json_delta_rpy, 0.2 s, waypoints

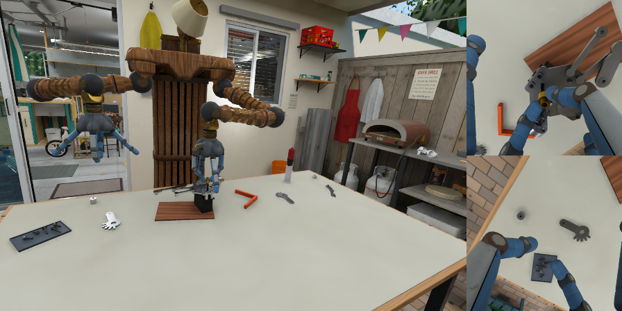R 519 -401 239, 0 0 -100, 100 -1 0, 35, tips 0 -27 179, 144 0 160, 0 27 179, -146 0 158. L 646 27 167, 0 0 -100, 6 -100 0, 14, tips 0 17 178, 116 0 177, 0 -17 179, -116 0 177. Base. Camera 1548 -196 540, -90 33 -27, 33 94 7

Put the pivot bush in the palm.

{"right": {"position": {"x": 0.1, "y": 0.1, "z": 0.0}, "thumb": {"thumb_x": 0.0, "thumb_y": -0.1, "thumb_z": 0.0}, "index": {"index_x": 3.3, "index_y": 0.0, "index_z": -3.3}, "middle": {"middle_x": 0.0, "middle_y": 0.3, "middle_z": 0.1}}, "left": {"position": {"x": 0.3, "y": 0.3, "z": -0.3}, "rotation": {"roll": 0.2, "pitch": 0.2, "yaw": 0.0}, "grip": 0.00, "thumb": {"thumb_x": 0.0, "thumb_y": -7.3, "thumb_z": -3.8}, "index": {"index_x": -0.1, "index_y": 0.0, "index_z": 0.1}, "middle": {"middle_x": -0.2, "middle_y": 10.1, "middle_z": -5.1}, "ring": {"ring_x": 0.1, "ring_y": 0.0, "ring_z": 0.1}}}
